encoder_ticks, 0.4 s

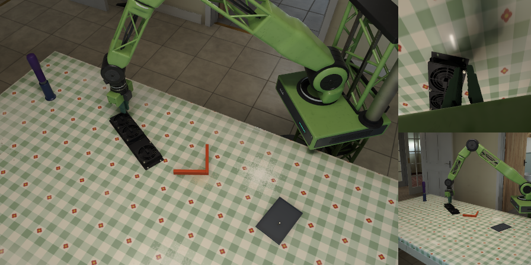R joints 12 48 103 0 28 -151, 847 -166 25, -1 0 -100, -65 -76 0, 12. Torso joints 605. Base. Camera 778 847 1084, -15 -61 -78, -97 24 0
2183,2598,3225,2044,2370,332,12,605,0,0,2048

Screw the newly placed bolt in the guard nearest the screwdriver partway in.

2182,2598,3225,2044,2370,333,0,605,0,0,2048
